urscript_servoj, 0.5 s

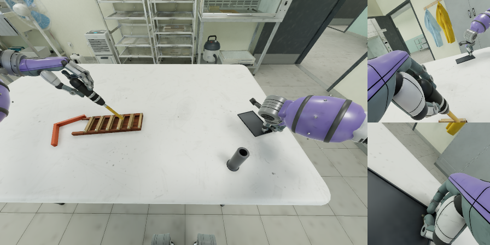R joints 103 58 -97 93 42 -86 119, 532 -401 763, 1 -4 -100, 30 -95 4, 0, tips 18 38 107, 19 56 108, 7 44 74, -10 40 66. L joints 76 49 -3 71 106 -99 -48, 530 328 997, 1 -49 -87, -46 77 -43, 22, tips 15 -25 124, 24 -62 125, 6 -61 126, -10 -43 56. Torso joints 363. Base. Head 0 50. Camera 183 0 1238, 64 0 -77, 0 -100 0
servoj([1.7982, 1.0110, -1.6877, 1.6315, 0.7356, -1.5029, 2.0730]) # right
rq_move(255) # right
set_thumb([0.018, 0.038, 0.107]) # right
set_index([0.019, 0.056, 0.108]) # right
set_middle([0.007, 0.044, 0.074]) # right
set_ring([-0.010, 0.040, 0.066]) # right
servoj([1.3208, 0.8497, -0.0474, 1.2354, 1.8488, -1.7263, -0.8361]) # left
rq_move(197) # left
set_thumb([0.015, -0.025, 0.124]) # left
set_index([0.024, -0.062, 0.125]) # left
set_middle([0.006, -0.061, 0.126]) # left
set_ring([-0.010, -0.043, 0.056]) # left
set_torso([0.363])
set_base([0.000, 0.000, 0.0000])
set_head([0.0000, 0.8732])

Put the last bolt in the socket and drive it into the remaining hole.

servoj([1.8074, 1.0253, -1.6806, 1.6565, 0.7390, -1.5197, 2.0696]) # right
servoj([1.3217, 0.8501, -0.0472, 1.2355, 1.8500, -1.7270, -0.8350]) # left
rq_move(237) # left
set_thumb([0.017, -0.048, 0.118]) # left
set_index([0.022, -0.052, 0.122]) # left
set_middle([0.006, -0.051, 0.121]) # left
